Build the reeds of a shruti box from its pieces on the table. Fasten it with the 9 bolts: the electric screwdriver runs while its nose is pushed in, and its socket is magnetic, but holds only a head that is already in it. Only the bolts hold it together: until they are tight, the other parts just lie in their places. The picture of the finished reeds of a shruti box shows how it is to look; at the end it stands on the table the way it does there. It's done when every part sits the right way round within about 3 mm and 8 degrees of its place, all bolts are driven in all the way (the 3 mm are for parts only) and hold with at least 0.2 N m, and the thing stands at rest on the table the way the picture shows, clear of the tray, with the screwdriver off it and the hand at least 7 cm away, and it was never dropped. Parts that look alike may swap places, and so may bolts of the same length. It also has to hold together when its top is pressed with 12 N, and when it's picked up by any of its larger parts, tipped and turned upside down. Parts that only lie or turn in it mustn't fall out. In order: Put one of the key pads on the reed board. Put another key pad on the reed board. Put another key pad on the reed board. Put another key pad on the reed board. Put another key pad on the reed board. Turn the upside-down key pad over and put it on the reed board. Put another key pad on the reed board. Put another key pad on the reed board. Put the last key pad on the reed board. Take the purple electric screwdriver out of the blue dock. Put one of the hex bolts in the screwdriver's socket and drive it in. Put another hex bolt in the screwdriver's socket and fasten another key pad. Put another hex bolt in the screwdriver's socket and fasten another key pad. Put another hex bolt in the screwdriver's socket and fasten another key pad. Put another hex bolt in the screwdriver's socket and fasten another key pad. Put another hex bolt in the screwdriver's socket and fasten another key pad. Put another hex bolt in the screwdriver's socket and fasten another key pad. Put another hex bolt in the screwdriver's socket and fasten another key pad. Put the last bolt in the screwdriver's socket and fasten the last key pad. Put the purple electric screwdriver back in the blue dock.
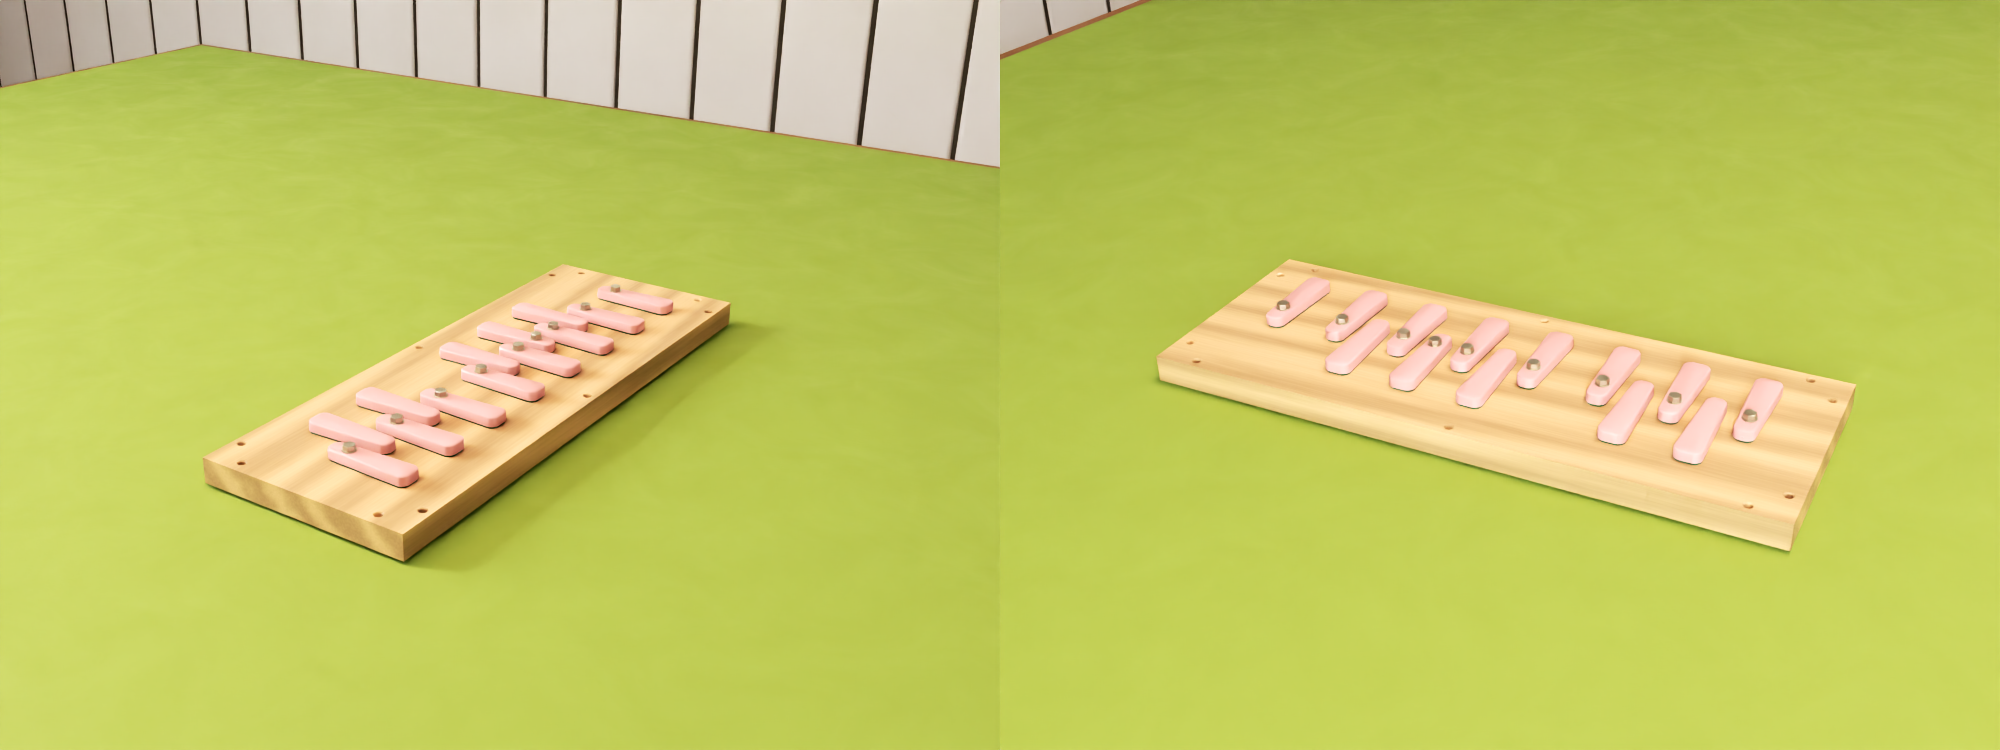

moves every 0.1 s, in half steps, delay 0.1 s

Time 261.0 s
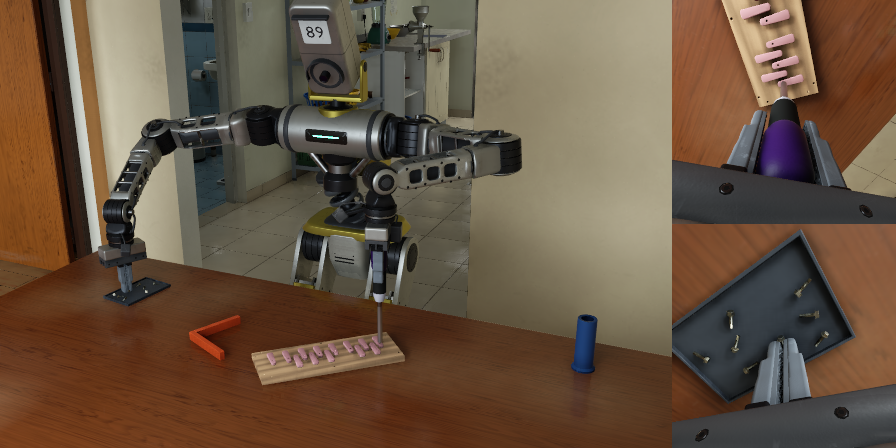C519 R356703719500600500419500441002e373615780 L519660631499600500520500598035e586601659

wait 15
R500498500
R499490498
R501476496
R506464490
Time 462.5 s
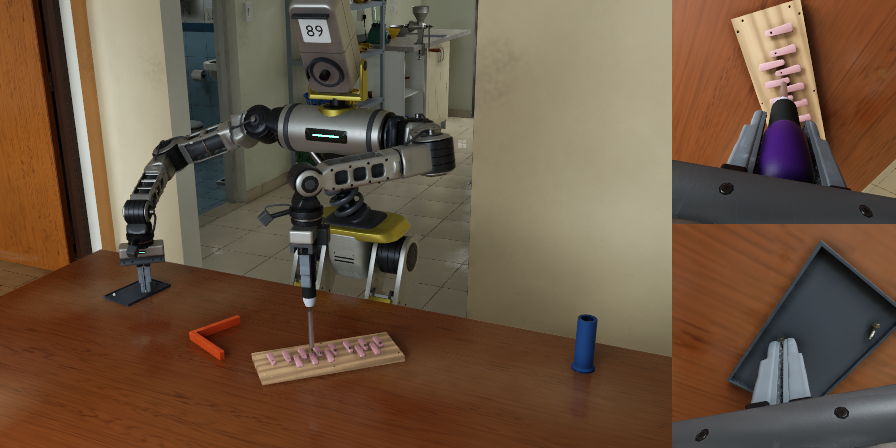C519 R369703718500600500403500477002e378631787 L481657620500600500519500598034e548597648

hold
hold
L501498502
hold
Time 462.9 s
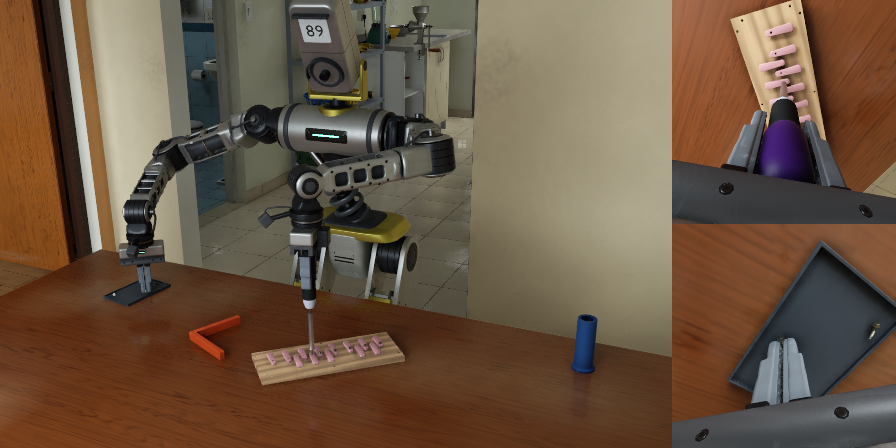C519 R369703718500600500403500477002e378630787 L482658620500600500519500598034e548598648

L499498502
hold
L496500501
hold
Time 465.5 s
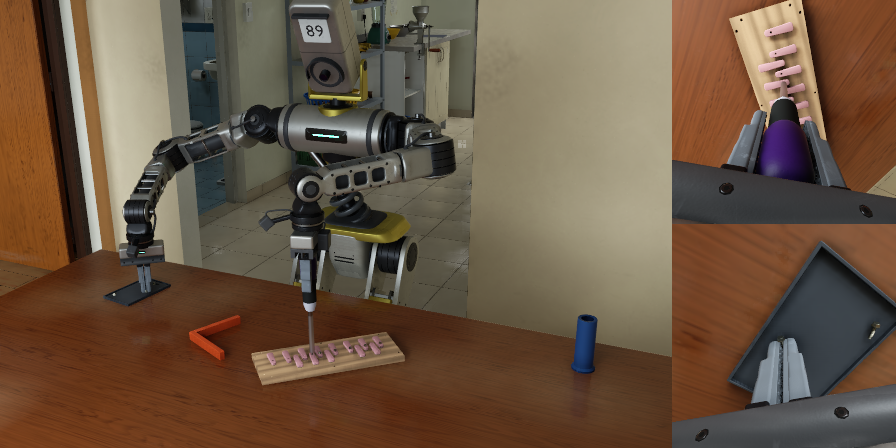C519 R369703718500600500403500477002e378631787 L482660620500600500519500598034e548599648

L498500501
L498500499
hold
L499500498
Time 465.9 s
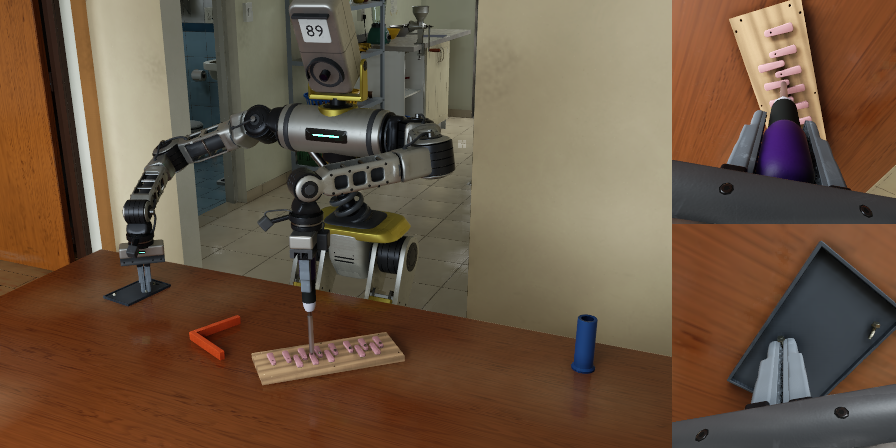C519 R369703718500600500403500477002e378631787 L481660620500600500519500598034e548599648

L499500498
L500500500
hold
hold
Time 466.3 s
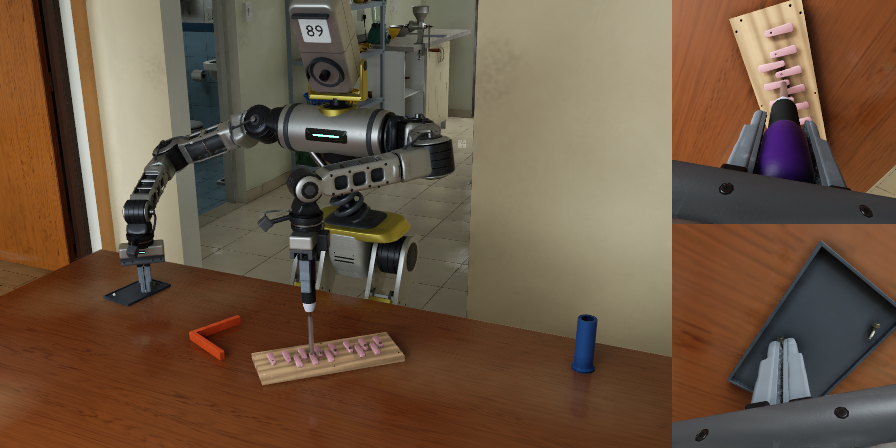C519 R369703718500600500403500477002e378631787 L481660620500600500519500598034e548599648

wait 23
R500496500 L500502500
R500488500 L500504500
R503472495 L500508500
R508462490499496498500 L500512500
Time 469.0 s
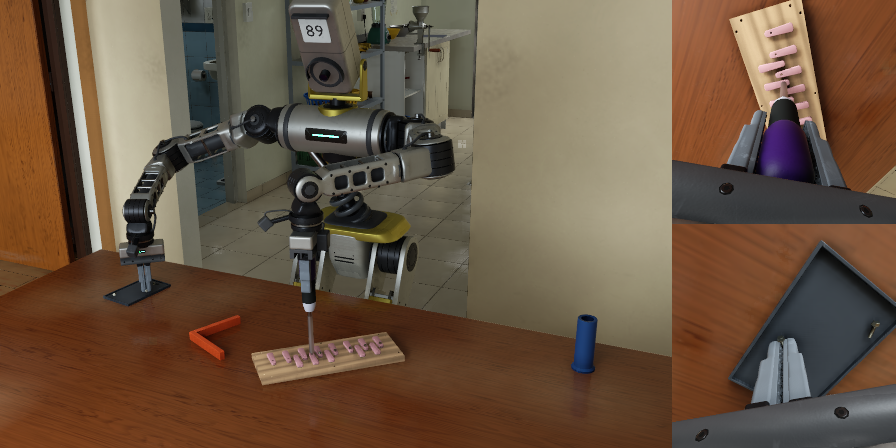C519 R370702718500600500403500477002e378629787 L481660620500600500519500598034e548599648

R525462470496492493500 L500516500
R544470449492488486500 L500518500
R560478432489482482500 L500518500
R568484422487480481500 L500520500
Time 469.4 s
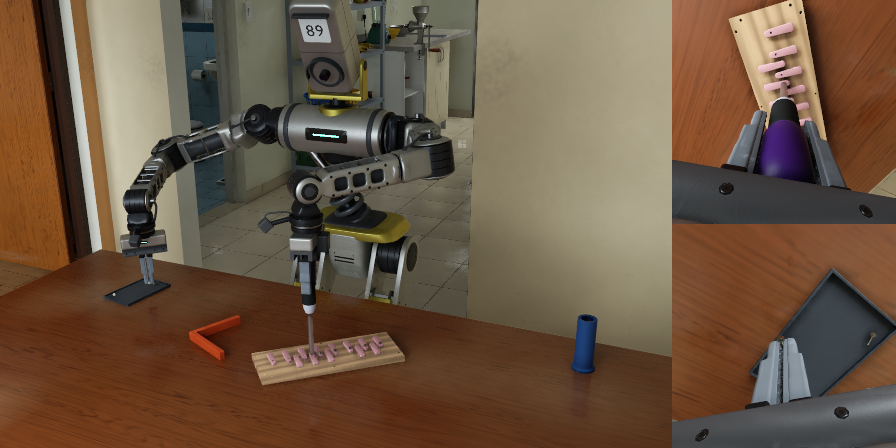C519 R375695712506600497404504472002e378630784 L481661620500600500519500598034e548599648

R574488420487480481500
R574490420487480481500
R576492420485480481500
R578494419483480482500
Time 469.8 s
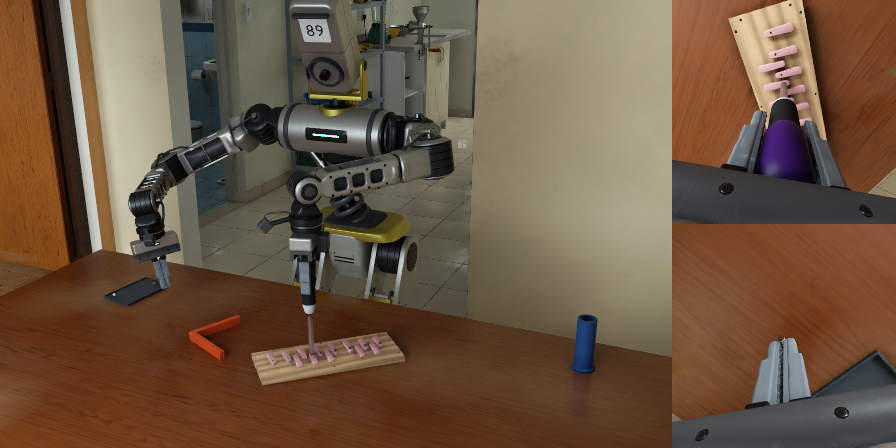C519 R390692695520597489411514457002e380638773 L481661620500600500519500598034e547599648

R578494421483480484500e526538441
R576494422483480484500
R578496421481482482500
R581496423481482482500
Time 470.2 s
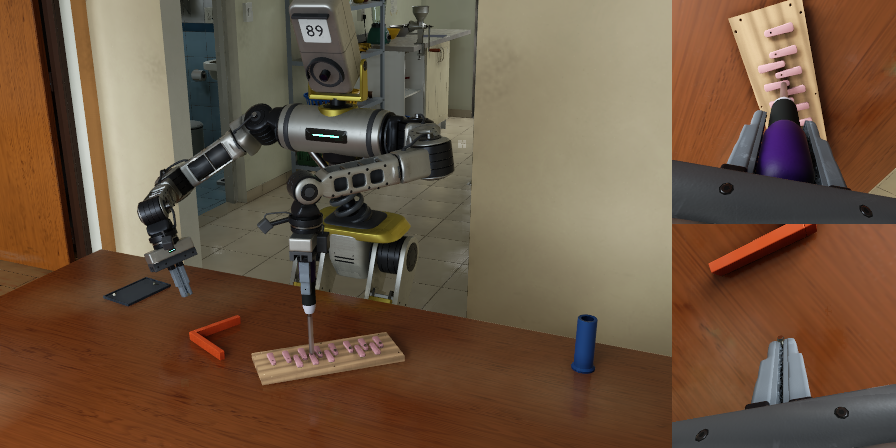C519 R406690679535592482420519442002e385646760 L481661620500600500519500598034e547600648

R583496424481482484500
R583494424479482485500
R584496428477484485500
R584500428477484485500
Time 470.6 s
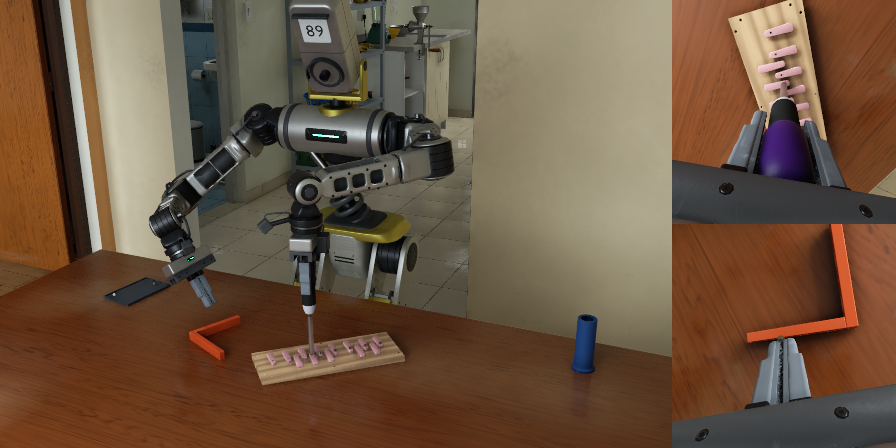C519 R424689662548584475431518430002e392650747 L481661620500600500519500598034e547600648

R585502430477484485500
R587504429477486485500
R587506431476486486500
R588506433476486486500
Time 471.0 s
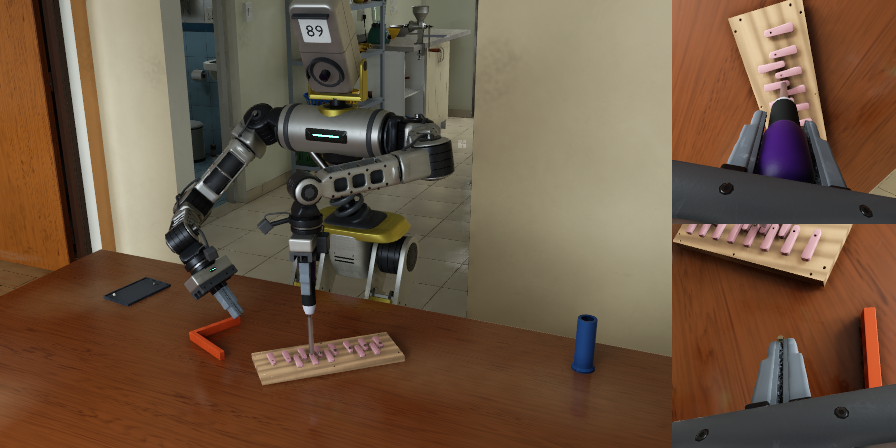C519 R442690647560573468442513419002e402654736 L481661620500600500519500598034e547600648

R584508436476488488500
R580512441478490489500
R566522453483492492500
R549532466490496494500
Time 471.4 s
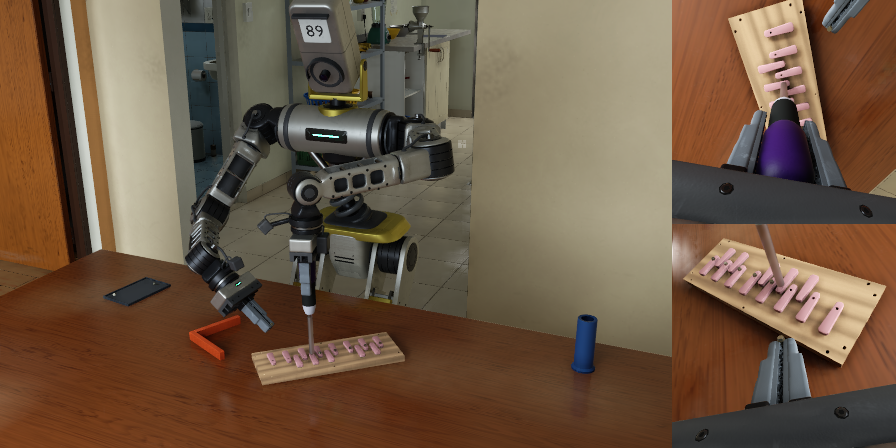C519 R460691634570561463451503413002e415655726 L481662620500600500519500598034e547600648

R530536480495500497500 L500516500
R516534490
R507526494
R501516498
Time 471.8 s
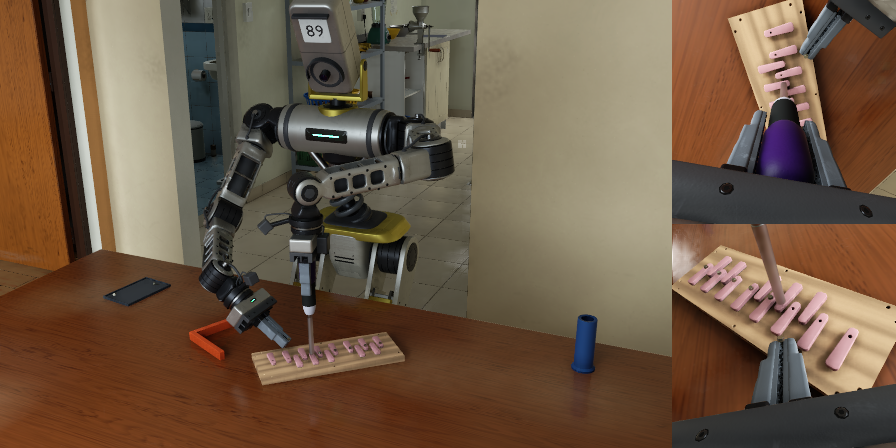C519 R468698629572557461453500412002e423655721 L481662620500600500519500598034e547600648

R498512501
hold
hold
hold
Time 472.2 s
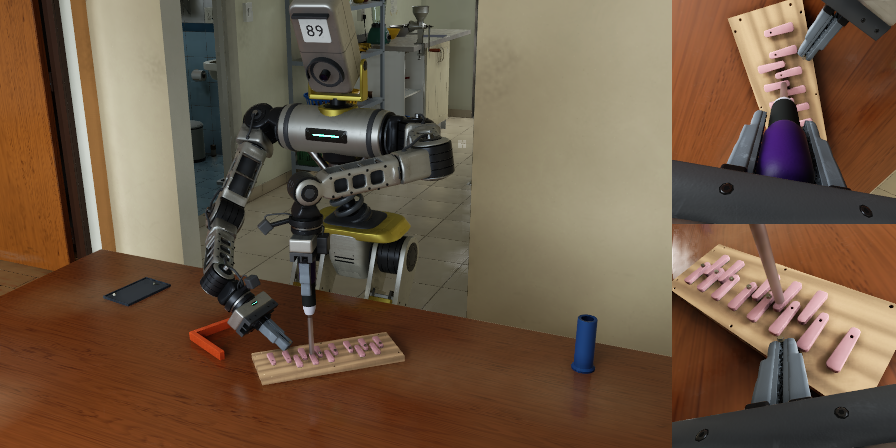C519 R469699628573556461453500412002e424655720 L481662620500600500519500598034e547600648

hold
hold
hold
hold
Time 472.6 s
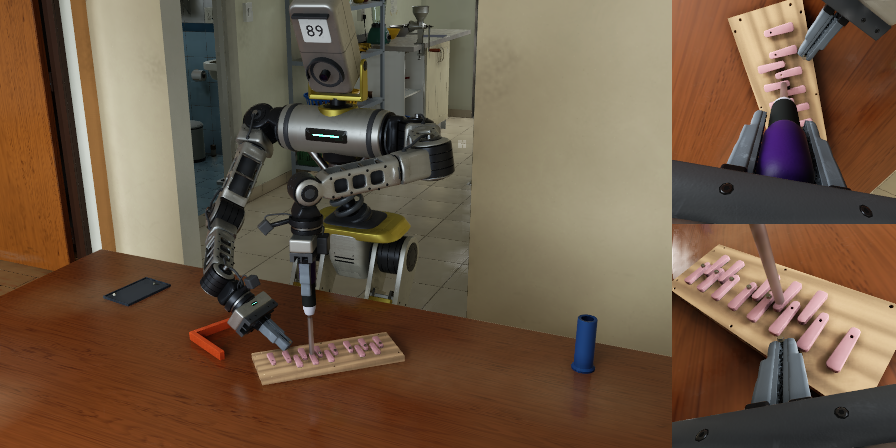C519 R469699628573556461453500412002e424655721 L481662620500600500519500598034e547600648

hold
hold
hold
hold
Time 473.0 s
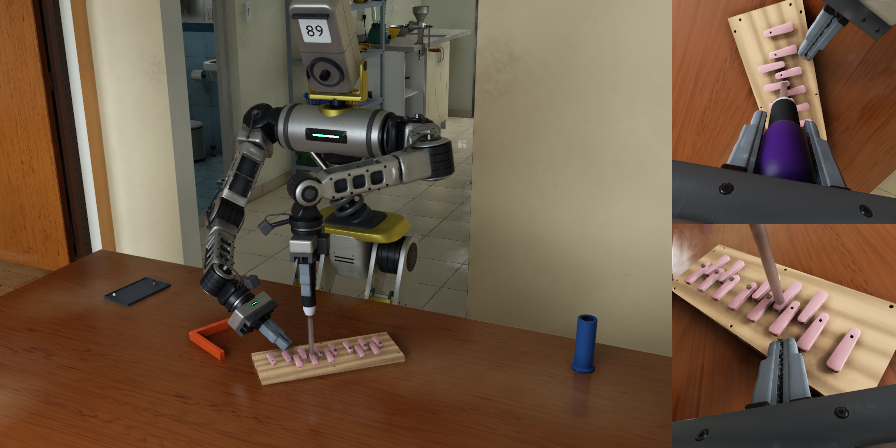C519 R469699628573556461453500412002e424655721 L481662620500600500519500598034e548600648

hold
hold
hold
hold
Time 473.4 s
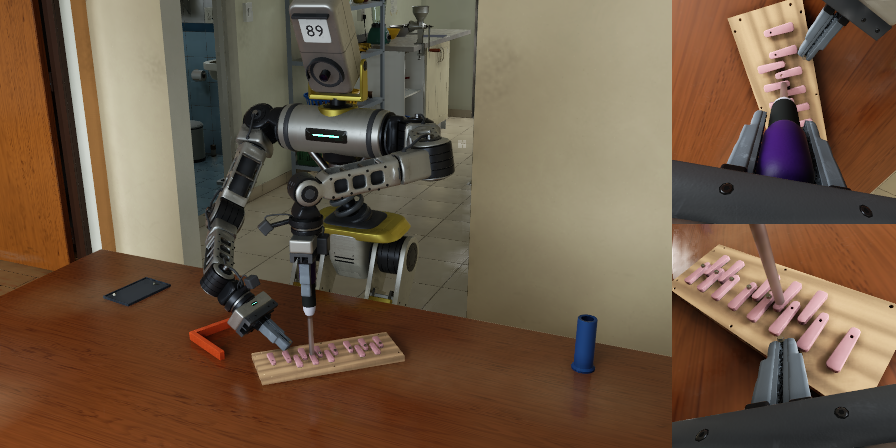C519 R469699628573556461453500412002e424655721 L481662620500600500519500598034e548600648

hold
hold
hold
hold
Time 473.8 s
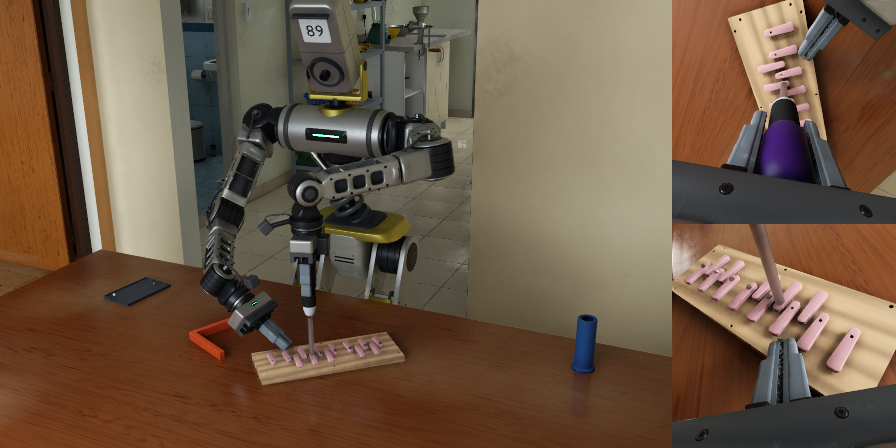C519 R469699628573556461453500412002e424655721 L481662620500600500519500598034e548600648

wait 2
L500508500
L500504500
L500500500
L499500498
L499500498
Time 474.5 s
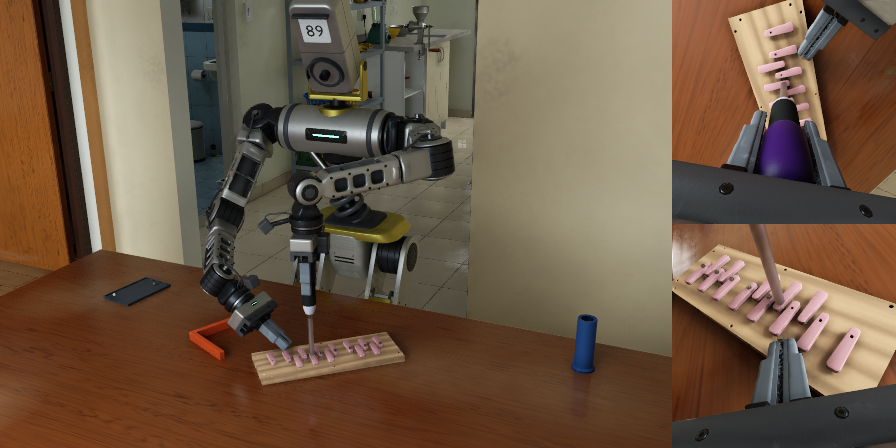C519 R469699628573556461453500412002e424655721 L481661620500600500519500598034e548600648

hold
L500502500
hold
hold
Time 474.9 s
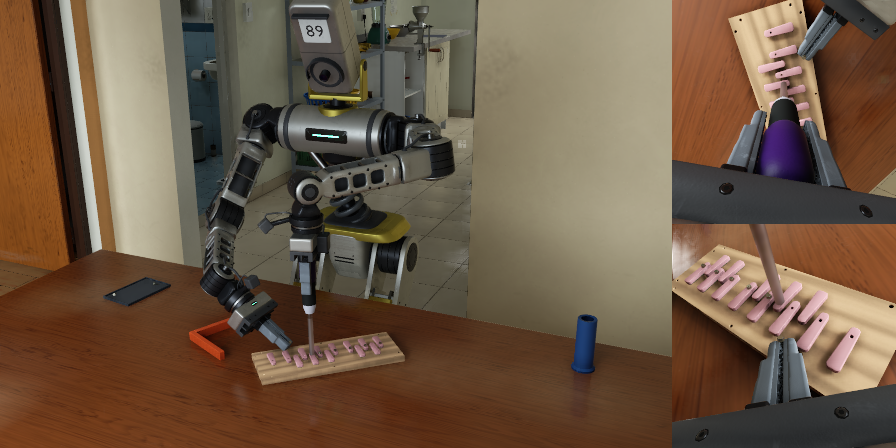C519 R469699628573556461453500412002e424655721 L481661620500600500519500598034e548600648

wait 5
L500498500
L500492500
L499480498
L499466498
L500446500
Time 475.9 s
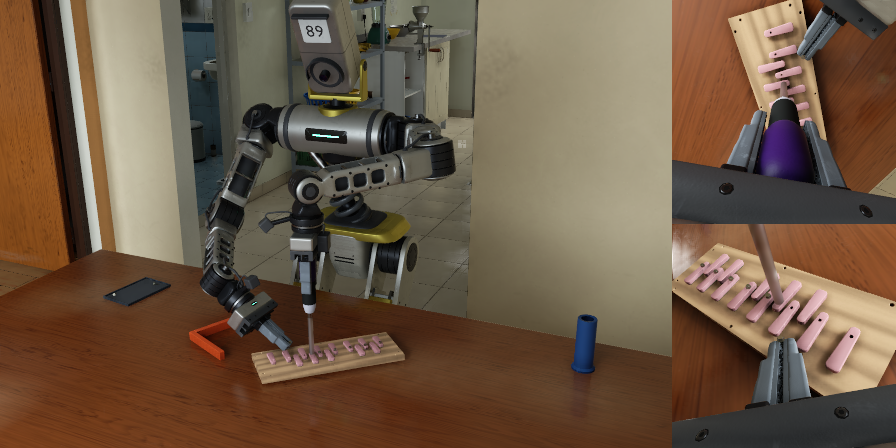C519 R469699628573556461453500412002e424655721 L481660620500600500519500598034e548599648

R497510503 L500436500e497464505
R493500504e501504504 L498424501
R489488507 L495418505
R492466517498498492500 L485428523
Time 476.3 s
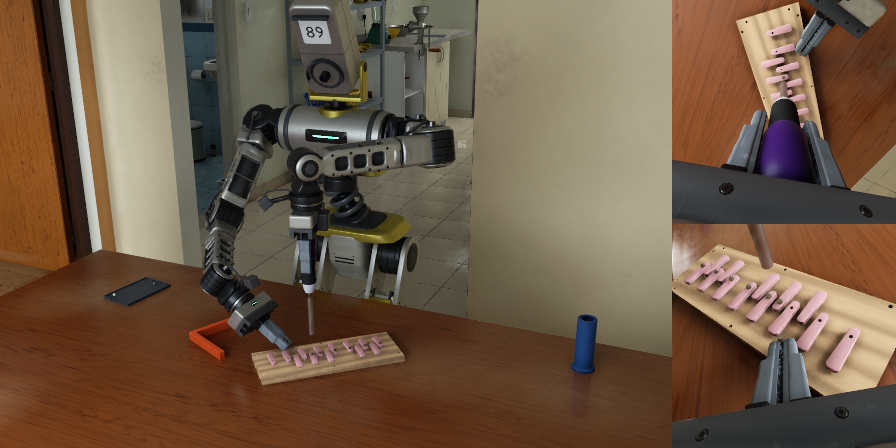C519 R468699628572557461453500412002e424656721 L482647620500600500519500598034e548592649

R496452530491494482500 L476450544
R502450545485490469500 L465468569
R508452560482488457500 L459478586
R507460566478488450500 L459486594
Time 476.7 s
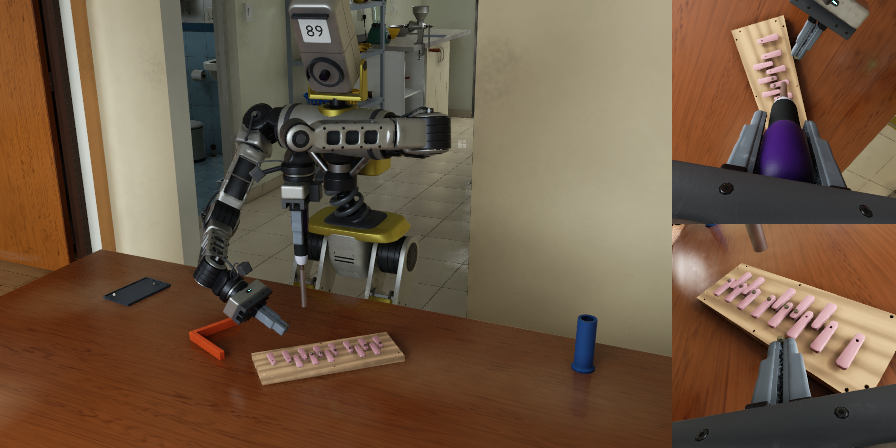C519 R467690634580545461456501410002e420660728 L477635629500600500519500598034e546586650

R503468565477490452500 L461488587
R501478551481492461500 L470490566
R499486533489496474500 L480492543
R500494516494498487500 L491496521
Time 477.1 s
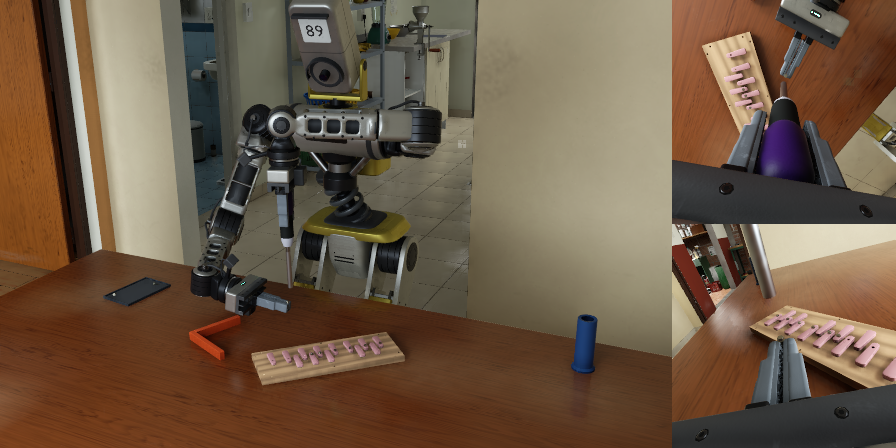C519 R468683648593509463463500407002e423669740 L468633648500600500519500598034e540583651

hold
hold
hold
hold
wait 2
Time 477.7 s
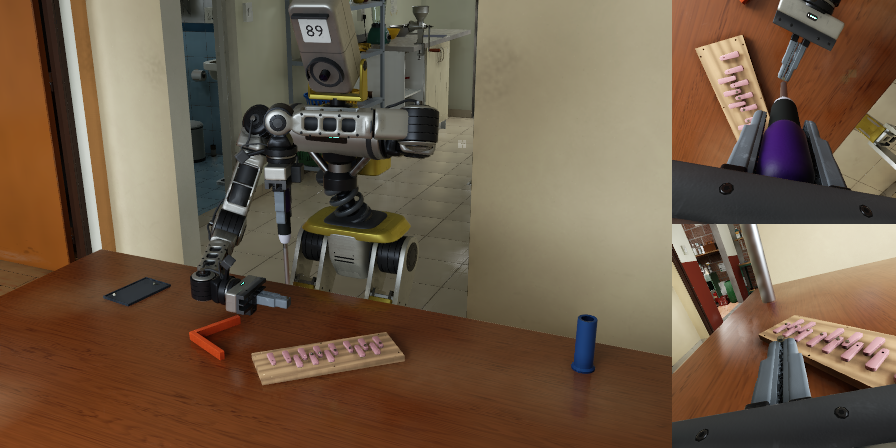C519 R468682649593505464464500407002e423669740 L468633649500600500519500598034e540583651

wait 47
L500500500
L500508500
L498520501
L498530501
L498534501
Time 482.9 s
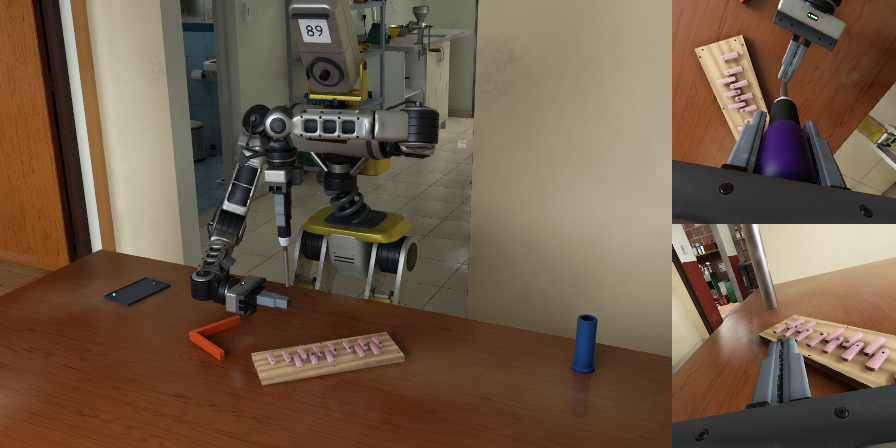C519 R468682649593505464464500407002e423669740 L468635649500600500519500598034e540584651

L500528500
R500498500 L500522500
L500516500
L500516500
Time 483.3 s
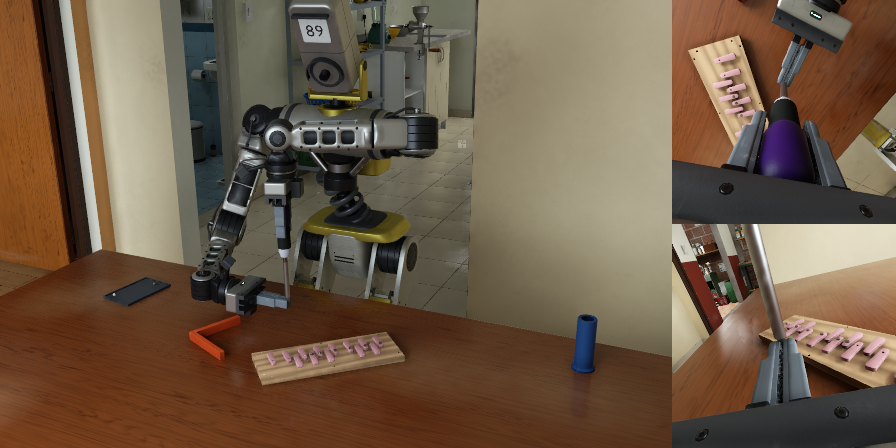C519 R468683649593506464463500407002e423669741 L467641649500600500519500598034e540587650

L502516499
hold
L502510499
hold
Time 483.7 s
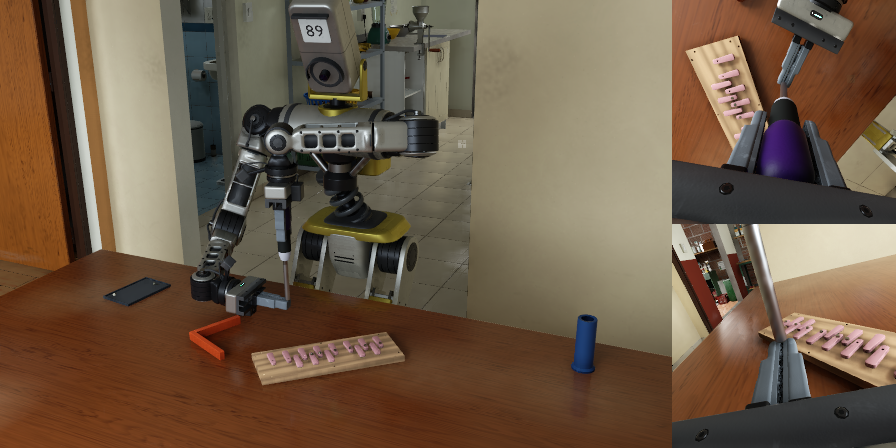C519 R468683649593506464463500407002e423669741 L467643649500600501519499598034e540588650

L501506502
L501502502
L501498502
L500496500
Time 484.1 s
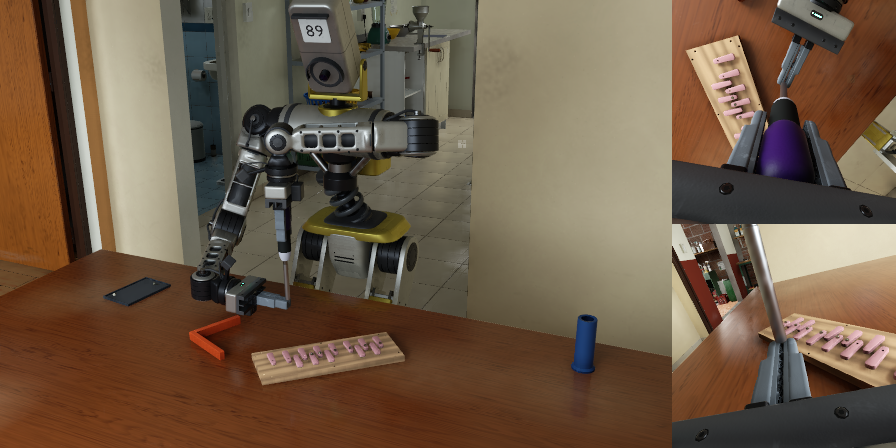C519 R468683649593506463463500407002e423669741 L467643649500600500519500598034e540588650

hold
hold
hold
hold
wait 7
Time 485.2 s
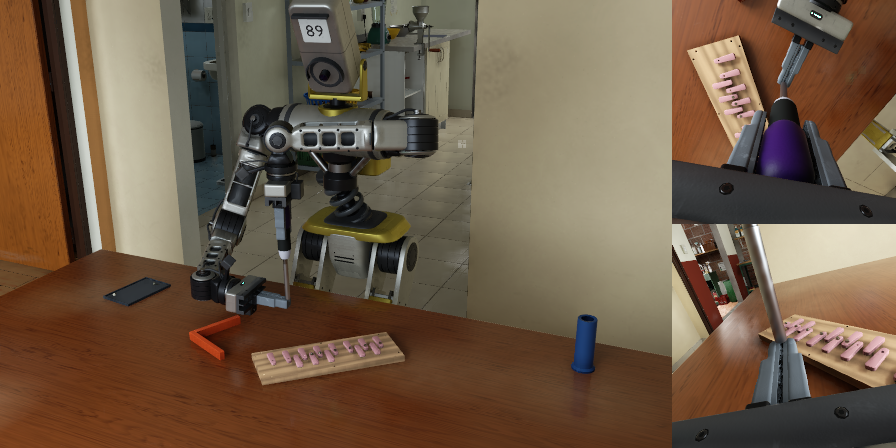C519 R468682649593506464463500407001e423669740 L467642649500600500519500598034e540587650

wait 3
R500498500499500498508
hold
hold
R500498500 L502498501
L502496501
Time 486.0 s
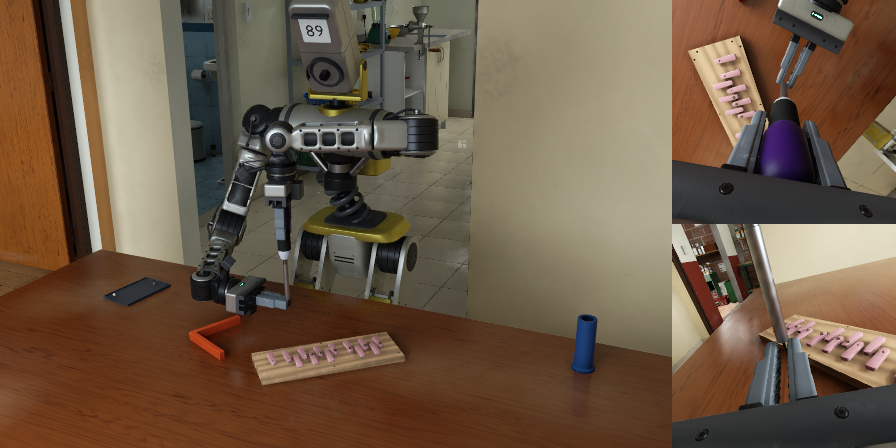C519 R468682649593505464464500407009e423669740 L467642649500600500519500598034e540587650

R494498502 L501494502
R485500506 L500492500
R469502515501500502500 L499492498
R452502523502500506500 L501494496
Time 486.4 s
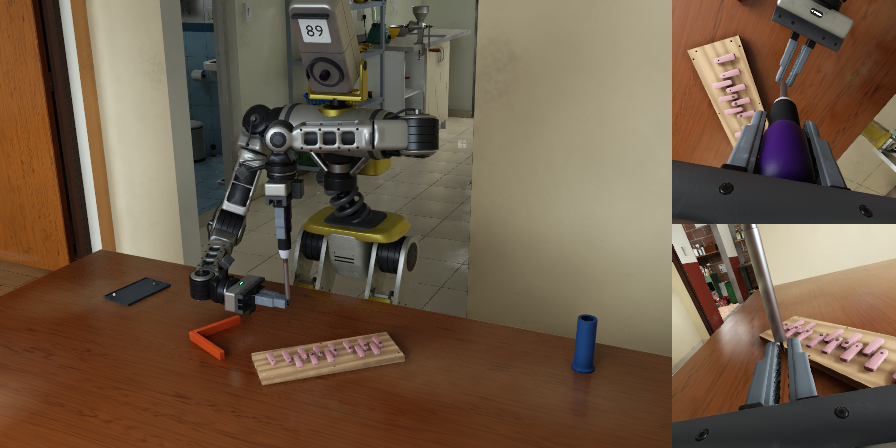C519 R467682649593505464463500407009e422669741 L468641649500600500519500598034e540587650

R440502533500498516500 L507504480
R431506545501498529505 L515514455
R426512555502496537500 L523526432
R421514562503496543497 L527532416
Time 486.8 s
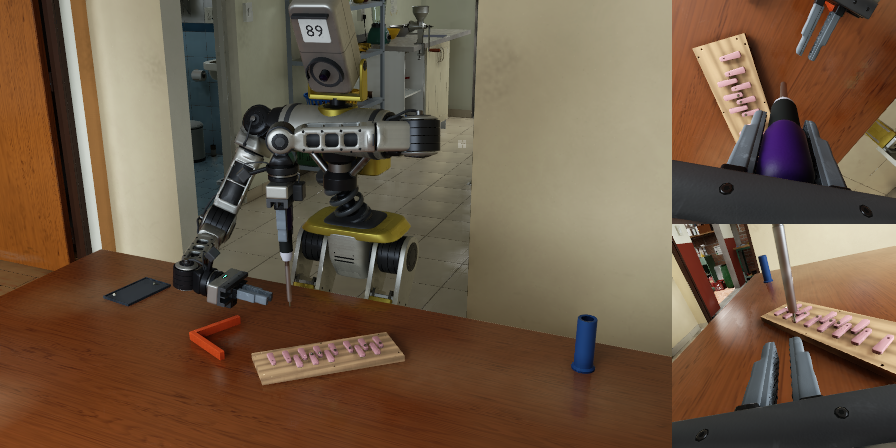C519 R455682656592516464464496407014e413668748 L469642645500600500519500598034e541588650

R420514565504494545500e440476555 L531532409
R420514565503494543500 L533532408
R420514565503492543500 L528526426
R418514565503492543500 L520518451
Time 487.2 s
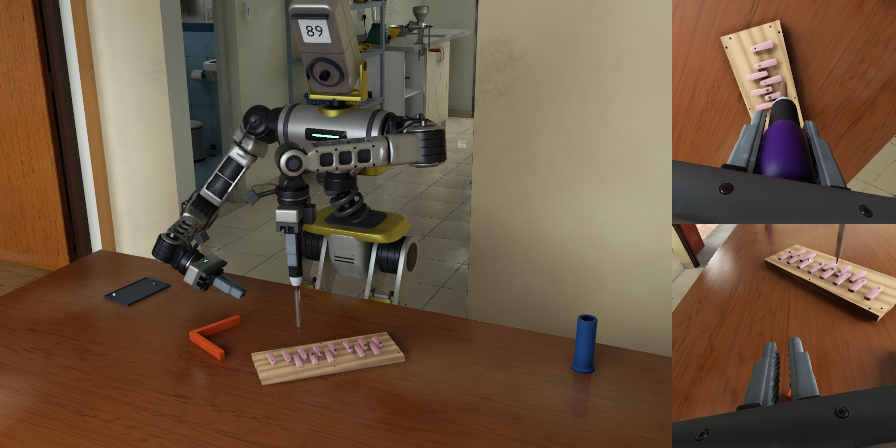C519 R438685670583545468470488405011e400663759 L475649626500600501519499598034e544594649

R419514569503492541500 L510506475
R418514572505490540500
R416516572507490542500 L500498500
R414516573507490542500
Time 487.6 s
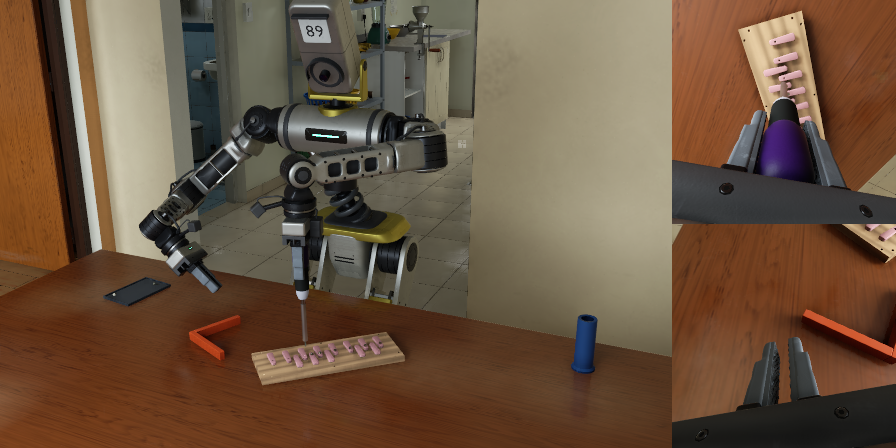C519 R420688685567569474480482404011e390654771 L478652619500600501519500598034e544596648

R414514573506488540500
R415514570508488539500
R417516570510488537500
R417516570510488537500
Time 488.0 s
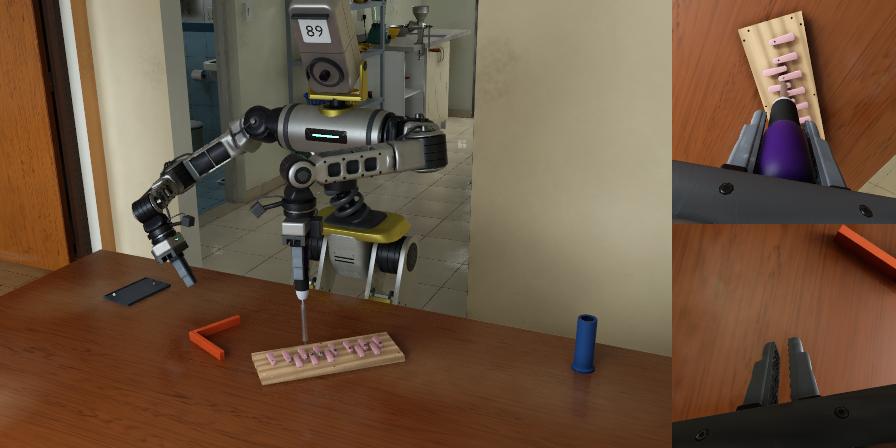C519 R402691700545588482493484402011e383643782 L478652619500600500519500598034e544596648

R418516572510488537500
R420516571510488537500
R424516570511488534500
R424516566511488532500
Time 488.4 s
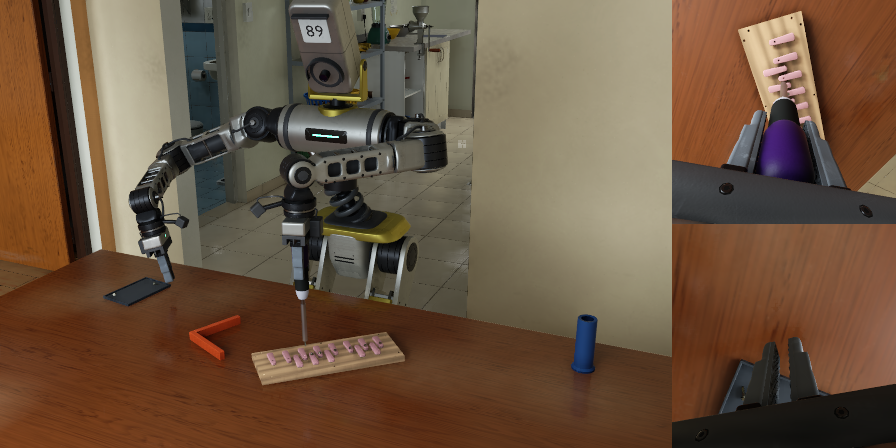C519 R385695715521597492506491401011e380632791 L478652619500600500519500598034e544595648

R438512554509490527500
R458508538507492519500
R479506520505496511500
hold
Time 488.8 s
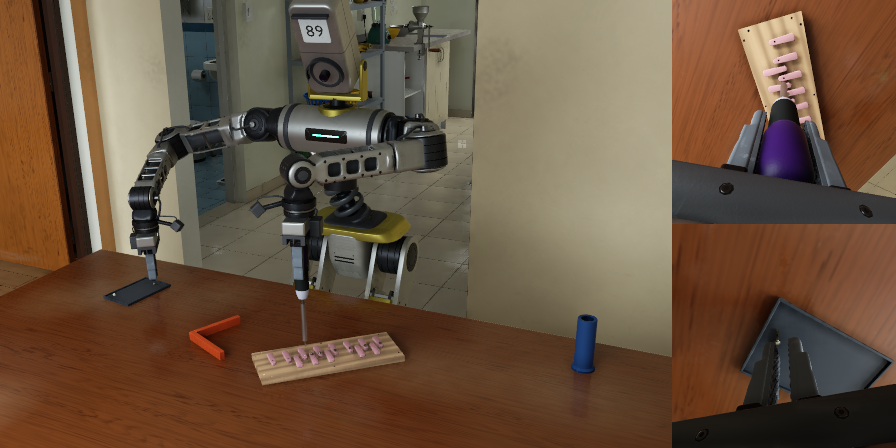C519 R372698727502600499514499401011e378623796 L478652619500600500519500598034e544595648

R498500501
hold
hold
hold
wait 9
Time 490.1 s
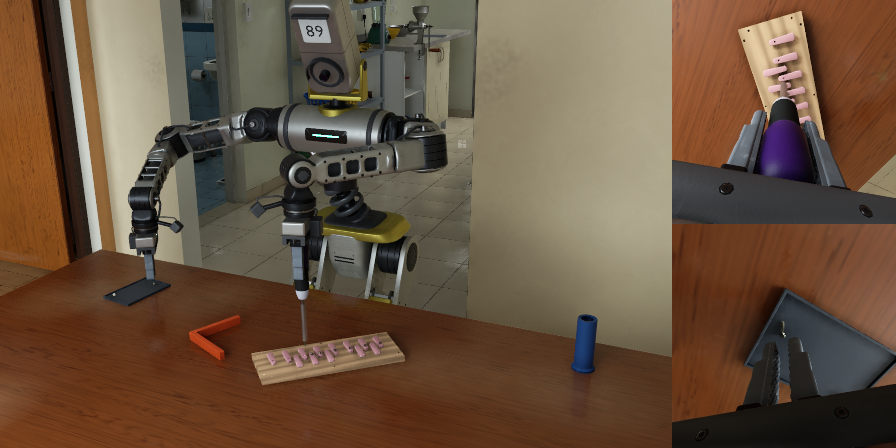C519 R371698728500600501515501401011e378623796 L478652619500600500519500598034e544595648

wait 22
R500504500
R500510500500502500500
R500518500500504500500
R498522501498504501500
R498520501
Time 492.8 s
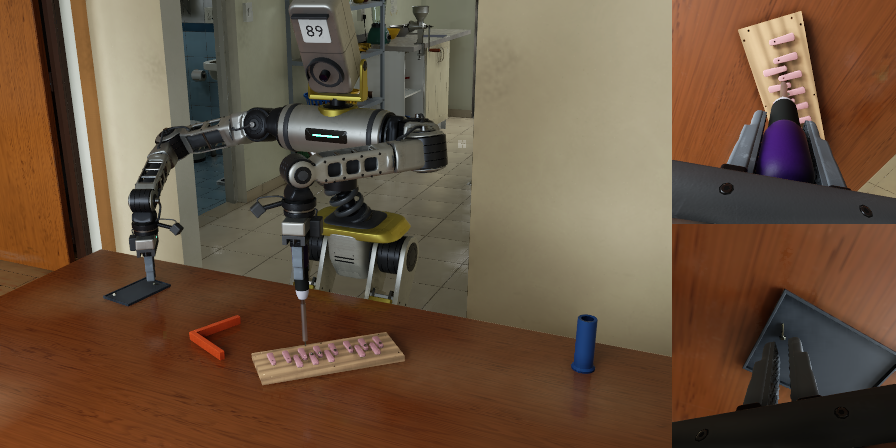C519 R371701727500600500513500401011e379625796 L478652619500600500519500598034e544595648

R500516500500502500500 L500498500
R500510500
hold
hold
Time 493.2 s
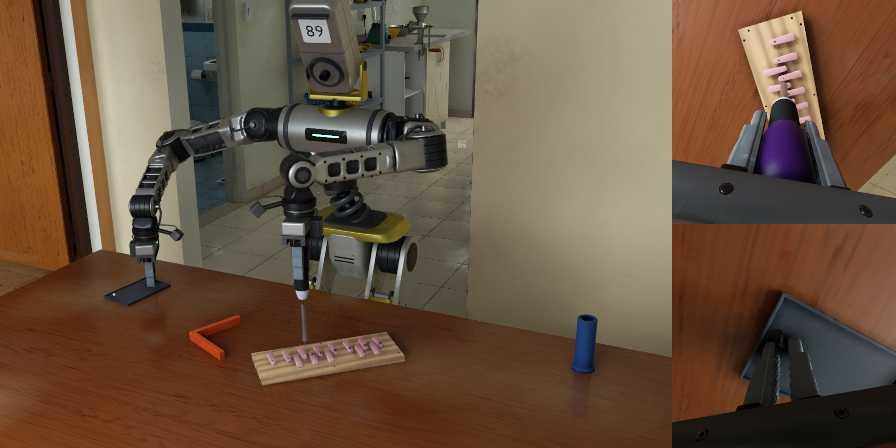C519 R371703727500600500512500401011e379626796 L478652619500600500519500598034e544595648

R500500500500500500497
hold
R500500500500500500497
hold
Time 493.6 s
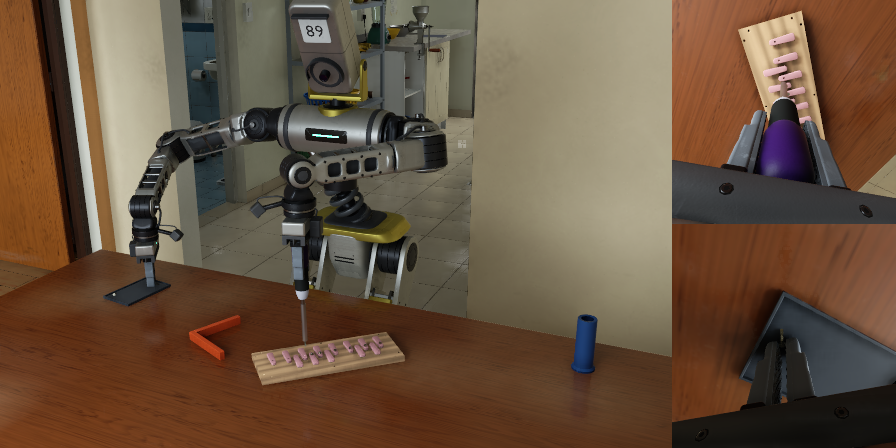C519 R370703727500600500512500401007e379626796 L478652619500600500519500598034e544596648

hold
R500500500500500500508
hold
hold
hold
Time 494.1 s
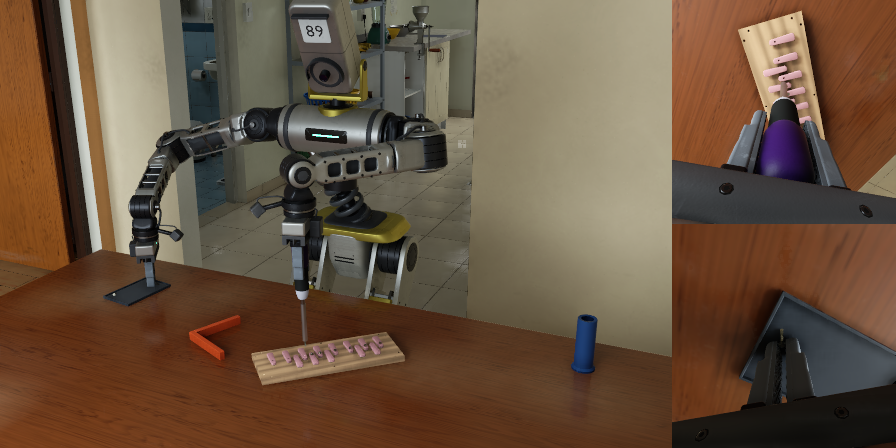C519 R370703727500600500512500401006e379626795 L478652619500600500519500598034e544596648

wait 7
R500498500
R500492500
R499486496
R493486489e503512495
R491494484
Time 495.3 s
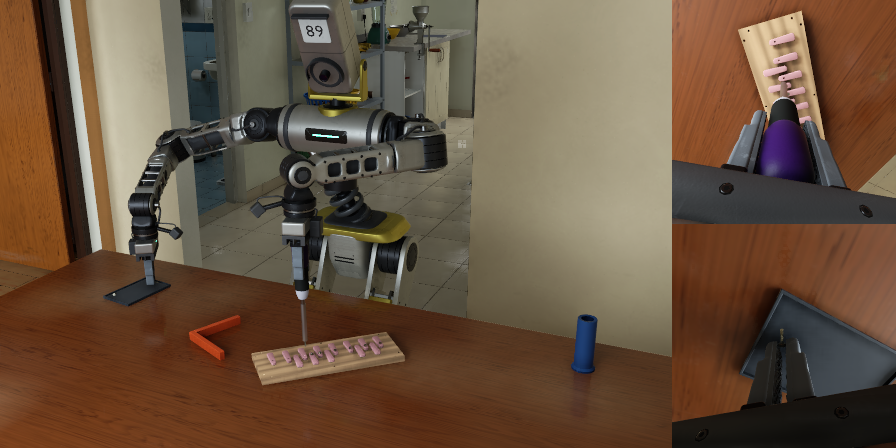C519 R370701727500600500512500401006e379625796 L478652619500600500519500598034e544596648

R493506488
R494510491
R495510497
R498508499
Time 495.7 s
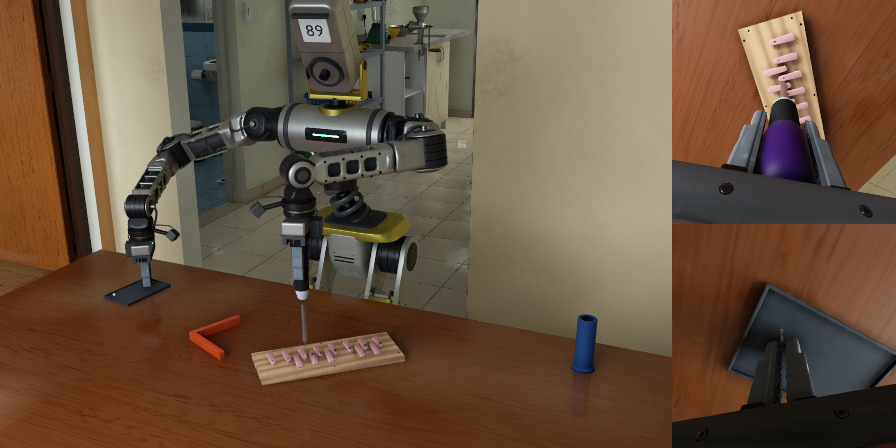C519 R369702724500600500512500401006e380630794 L478652619500600500519500598034e544595648

R500506500
R500502500500500500514
R501500502500500500508
hold
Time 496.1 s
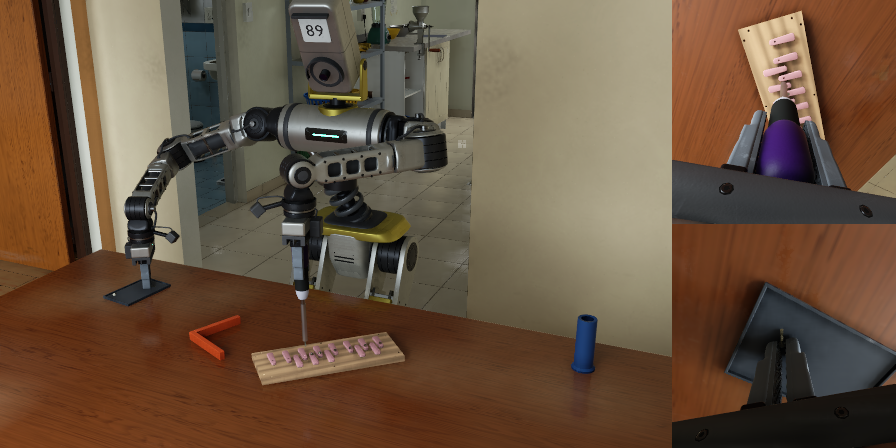C519 R368703724500600500512500401019e380630793 L478652619500600500519500598034e544595648

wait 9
R500498500
R500492500
R500486500500504500500
R500482500500514500500
